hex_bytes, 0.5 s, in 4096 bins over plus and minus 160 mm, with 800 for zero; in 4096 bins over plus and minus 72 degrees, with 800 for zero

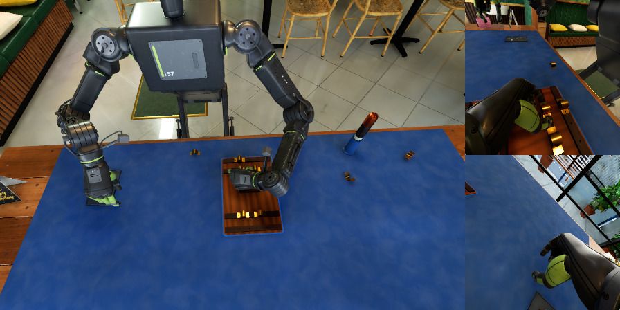R -387 691 289, 0 100 0, 22 0 -98, 23, tips 16 20 124, 15 74 126, 7 43 74, -10 40 66, -21 39 59. L 10 797 436, -2 77 64, 100 -2 5, 22, tips 15 -21 124, 15 -72 125, 6 -44 72, -10 -40 64, -21 -39 58. Base. Camera 824, -2 85 53, 100 2 0

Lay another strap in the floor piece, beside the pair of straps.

800800800800800800C2C80080080080080080080080080080080080080080080081E8037C5800800800C5280080080080080080080180380D80580280D800800800800800800
